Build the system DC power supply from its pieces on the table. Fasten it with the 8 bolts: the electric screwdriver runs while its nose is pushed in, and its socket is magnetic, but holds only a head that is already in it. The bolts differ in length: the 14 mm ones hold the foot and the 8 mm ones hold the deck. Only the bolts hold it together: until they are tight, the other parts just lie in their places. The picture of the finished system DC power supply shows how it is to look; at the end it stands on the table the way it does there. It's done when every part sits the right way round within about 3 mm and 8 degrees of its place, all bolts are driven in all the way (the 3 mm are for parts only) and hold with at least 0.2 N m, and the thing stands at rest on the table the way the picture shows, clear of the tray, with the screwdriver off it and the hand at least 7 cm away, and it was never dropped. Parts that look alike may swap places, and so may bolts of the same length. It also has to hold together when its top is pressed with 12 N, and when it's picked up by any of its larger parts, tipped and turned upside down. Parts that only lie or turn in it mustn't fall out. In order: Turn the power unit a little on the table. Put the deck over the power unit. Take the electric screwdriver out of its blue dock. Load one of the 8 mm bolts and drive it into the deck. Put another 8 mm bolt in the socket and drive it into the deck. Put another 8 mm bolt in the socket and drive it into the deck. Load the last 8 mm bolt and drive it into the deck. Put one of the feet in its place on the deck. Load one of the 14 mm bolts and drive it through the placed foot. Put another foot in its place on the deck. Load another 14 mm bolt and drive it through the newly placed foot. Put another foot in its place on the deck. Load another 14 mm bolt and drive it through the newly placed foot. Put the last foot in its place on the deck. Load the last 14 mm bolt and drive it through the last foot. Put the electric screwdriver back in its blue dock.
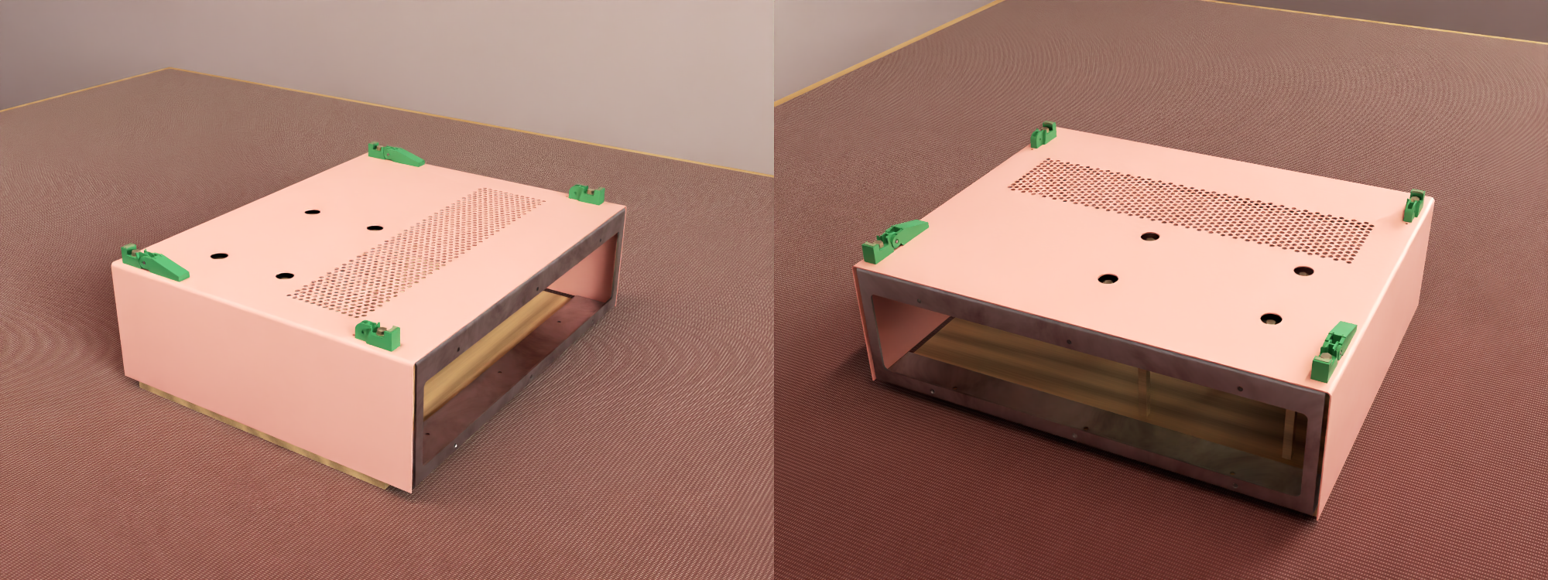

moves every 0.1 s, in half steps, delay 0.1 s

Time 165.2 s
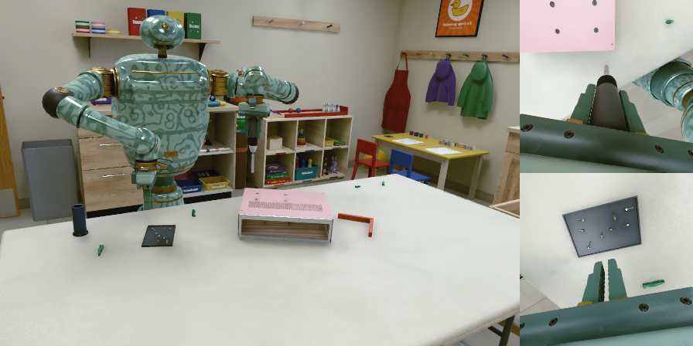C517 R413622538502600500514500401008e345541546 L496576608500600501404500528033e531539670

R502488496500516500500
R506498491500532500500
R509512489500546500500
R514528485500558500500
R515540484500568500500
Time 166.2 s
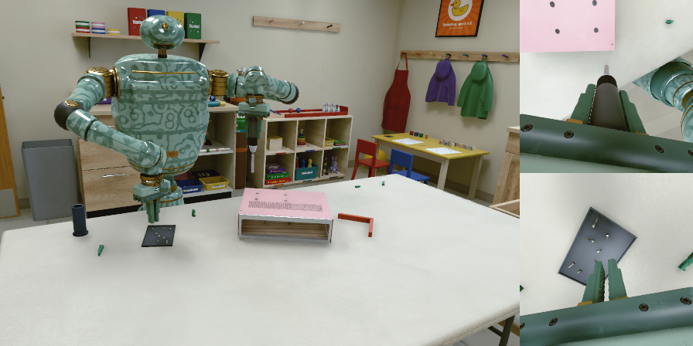C517 R418634531502600500430501428008e354554549 L496576608500600501404500528033e530539670

R509534491499536498500
R505526496499520498500
R503518500
hold
R500502500500500500500
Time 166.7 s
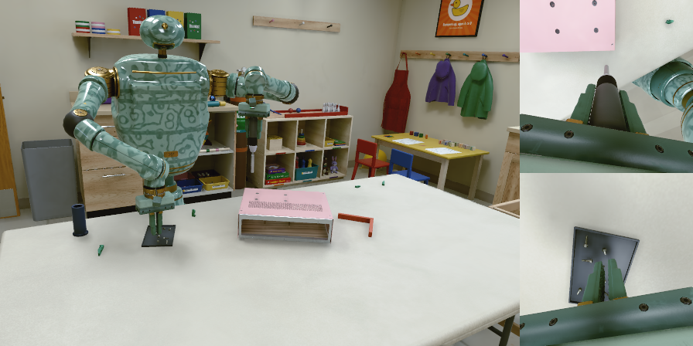C517 R419642530502600499416501446008e357559551 L496576608500600501404500528033e530539670

hold
hold
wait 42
R500500500500502500500
R499504498
R500510497500504500500
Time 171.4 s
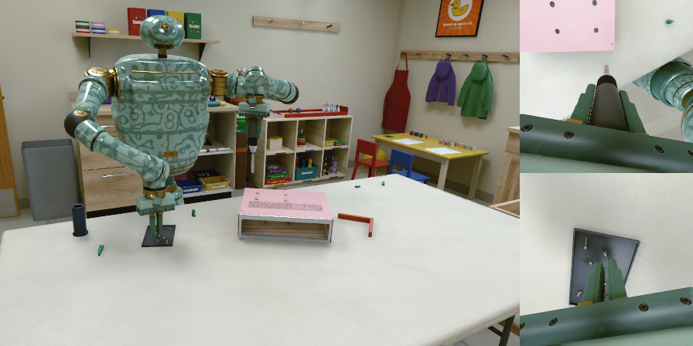C517 R419642530501600499415501447008e357559551 L496576608500600501404500528033e531539670

R500514497500506500500
R502514499
R502514499499502498500
R500512500
R497508500
